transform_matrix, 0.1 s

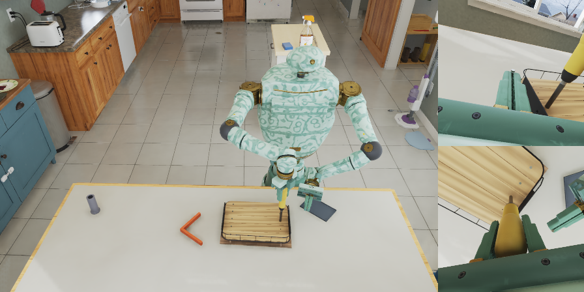R 541 -93 200, 0 0 -100, -71 70 0, 34. L 526 21 114, 96 -26 -8, -26 -97 4, 2. Base. Camera 1642 -248 1305, -79 -8 -60, -7 100 -4
right matrix: -0.703 -0.711 0.004 0.541 -0.711 0.703 0.004 -0.093 -0.006 0.000 -1.000 0.200; gripper: 0.034
left matrix: 0.091 -0.257 0.962 0.526 0.017 -0.966 -0.259 0.021 0.996 0.040 -0.084 0.114; gripper: 0.002
base: 0.000 0.000 0.000

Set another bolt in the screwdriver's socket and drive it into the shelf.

right matrix: -0.703 -0.711 0.004 0.541 -0.711 0.703 0.002 -0.094 -0.004 -0.001 -1.000 0.195; gripper: 0.000
left matrix: 0.053 -0.264 0.963 0.529 -0.007 -0.964 -0.264 0.021 0.999 0.007 -0.053 0.114; gripper: 0.003
